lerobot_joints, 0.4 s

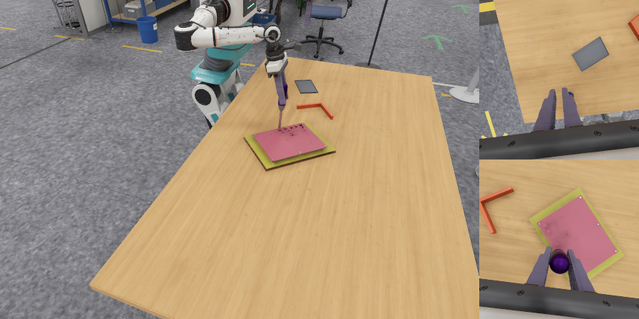R joints 83 86 -80 110 84 -79 25, 439 -442 175, 26 0 -97, 0 -100 0, 32. L joints 96 46 -71 111 103 -110 68, 399 200 288, 0 0 -100, 0 -100 0, 13. Torso joints 346. Base. Camera 647 -1538 783, -26 72 -64, 94 34 0
{"right_j1.pos": 82.7, "right_j2.pos": 86.1, "right_j3.pos": -79.8, "right_j4.pos": 110.4, "right_j5.pos": 84.5, "right_j6.pos": -79.1, "right_j7.pos": 24.7, "right_grip.pos": 25, "left_j1.pos": 95.8, "left_j2.pos": 46.3, "left_j3.pos": -70.9, "left_j4.pos": 111.2, "left_j5.pos": 102.7, "left_j6.pos": -110.0, "left_j7.pos": 67.9, "left_grip.pos": 11, "t1.pos": 346.4, "forward.pos": 0.0, "left.pos": 0.0, "turn_left.pos": 0.0}

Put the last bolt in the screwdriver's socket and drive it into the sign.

{"right_j1.pos": 81.9, "right_j2.pos": 86.1, "right_j3.pos": -80.4, "right_j4.pos": 110.4, "right_j5.pos": 84.0, "right_j6.pos": -78.1, "right_j7.pos": 24.7, "right_grip.pos": 0, "left_j1.pos": 95.8, "left_j2.pos": 46.0, "left_j3.pos": -71.0, "left_j4.pos": 111.0, "left_j5.pos": 102.6, "left_j6.pos": -110.0, "left_j7.pos": 67.9, "left_grip.pos": 11, "t1.pos": 346.1, "forward.pos": -0.1, "left.pos": 0.0, "turn_left.pos": 0.0}
